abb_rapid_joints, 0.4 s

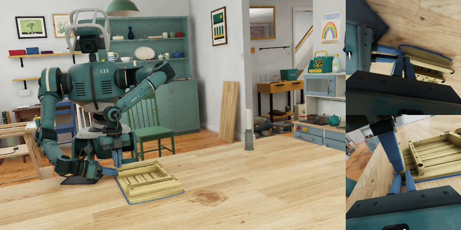R joints 36 1 -37 52 95 -74 87, 467 96 27, -22 92 -32, 97 23 0, 13. L joints 96 24 -121 94 94 -61 85, 460 106 60, 0 0 -100, -31 95 0, 6. Torso joints 377. Base. Camera 1702 215 447, -98 11 -16, 12 99 -8
T_ROB_R: MoveAbsJ [36.5,1.4,-36.8,51.7,94.8,-74.1,86.9], vmax, fine, tool0;
T_ROB_R: g_MoveTo 12.7;
T_ROB_L: MoveAbsJ [96.1,24.1,-121.4,93.7,94.3,-61.0,84.9], vmax, fine, tool0;
T_ROB_L: g_MoveTo 6.0;
Set_torso [376.7];
Set_base [0.0,0.0,0.0];

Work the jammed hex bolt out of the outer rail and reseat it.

T_ROB_R: MoveAbsJ [36.4,1.4,-37.2,51.0,94.1,-73.7,86.7], vmax, fine, tool0;
T_ROB_R: g_MoveTo 0.0;
T_ROB_L: MoveAbsJ [96.4,24.3,-121.1,93.5,94.7,-61.4,84.3], vmax, fine, tool0;
T_ROB_L: g_MoveTo 0.0;
